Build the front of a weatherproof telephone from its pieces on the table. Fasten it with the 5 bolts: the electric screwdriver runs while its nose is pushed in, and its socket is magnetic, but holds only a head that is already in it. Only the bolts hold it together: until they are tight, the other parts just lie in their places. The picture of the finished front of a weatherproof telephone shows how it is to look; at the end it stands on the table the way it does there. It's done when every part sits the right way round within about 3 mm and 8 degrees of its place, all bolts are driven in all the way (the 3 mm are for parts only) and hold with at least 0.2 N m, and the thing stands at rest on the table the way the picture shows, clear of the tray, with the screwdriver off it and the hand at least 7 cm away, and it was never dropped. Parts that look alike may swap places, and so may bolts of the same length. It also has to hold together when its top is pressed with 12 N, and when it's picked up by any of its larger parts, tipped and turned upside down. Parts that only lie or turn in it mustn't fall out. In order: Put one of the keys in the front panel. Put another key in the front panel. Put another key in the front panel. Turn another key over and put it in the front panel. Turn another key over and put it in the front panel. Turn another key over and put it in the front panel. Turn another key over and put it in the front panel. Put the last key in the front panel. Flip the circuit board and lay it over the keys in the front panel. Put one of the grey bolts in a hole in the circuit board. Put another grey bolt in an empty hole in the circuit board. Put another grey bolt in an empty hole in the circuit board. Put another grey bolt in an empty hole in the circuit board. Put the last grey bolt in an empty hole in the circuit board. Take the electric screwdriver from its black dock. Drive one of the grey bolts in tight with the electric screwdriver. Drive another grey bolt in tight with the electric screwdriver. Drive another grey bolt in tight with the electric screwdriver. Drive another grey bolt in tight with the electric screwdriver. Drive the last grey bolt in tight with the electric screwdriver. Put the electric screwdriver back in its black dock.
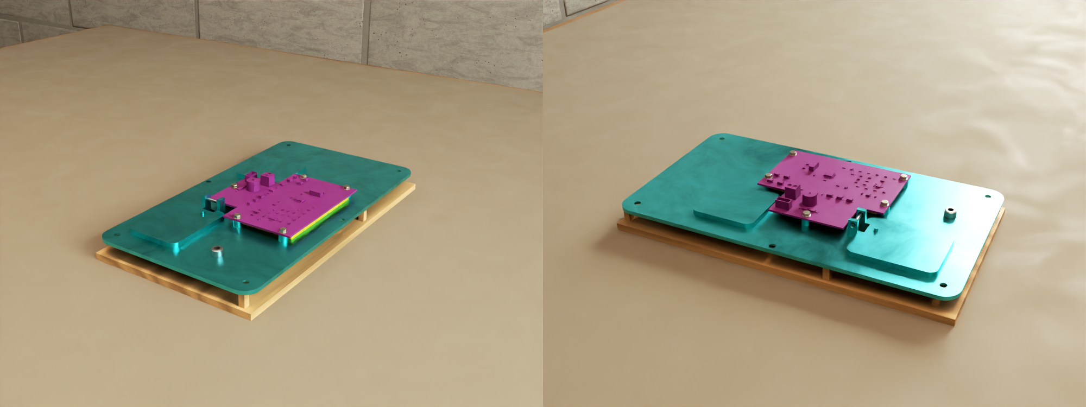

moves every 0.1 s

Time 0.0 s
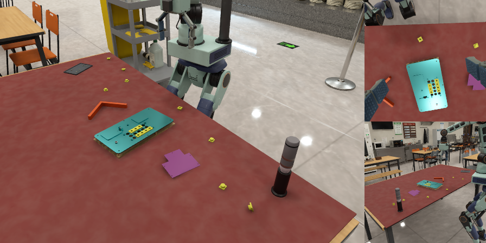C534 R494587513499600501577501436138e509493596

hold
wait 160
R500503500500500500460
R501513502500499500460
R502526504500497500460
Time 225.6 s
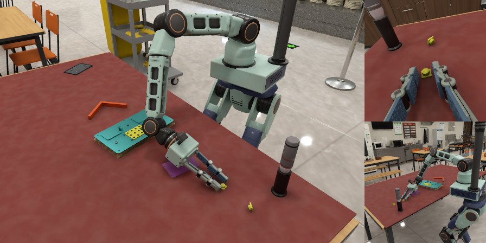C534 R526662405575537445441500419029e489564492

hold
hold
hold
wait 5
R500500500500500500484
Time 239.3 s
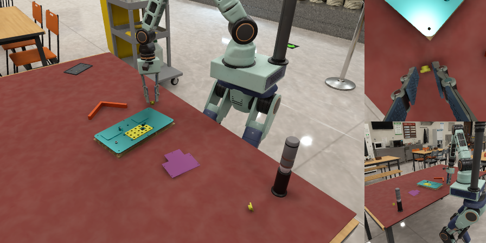C534 R462658534505598481403501477029e503513544

R500501503481500495500e490515550
R499502504482500495500
R499502504482500496500
R499501503481500496500
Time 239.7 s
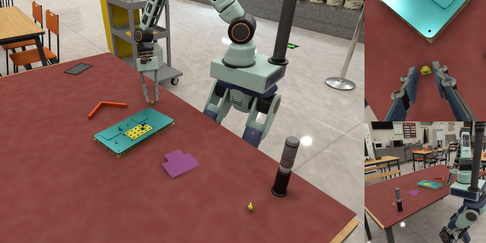C534 R462658536512589456403501476029e499520564

R499501504482500496500
R499502504482500496500
R499503503482500496500
R499503504482501496500
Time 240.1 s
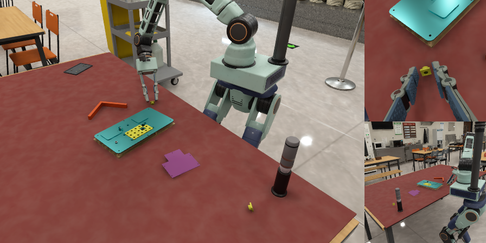C534 R461659537517572433403501476029e495533579

R499503503482501496500
R500503503482500496500
R500504503483500496500
R501504503483500496500
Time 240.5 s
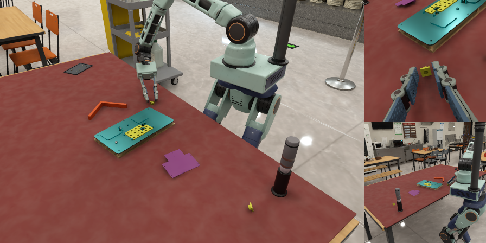C534 R461660539521551416403501476029e492549590

R501503502485500497500
R500502502489501498500
R499501501493501498500
R499501500497500499500
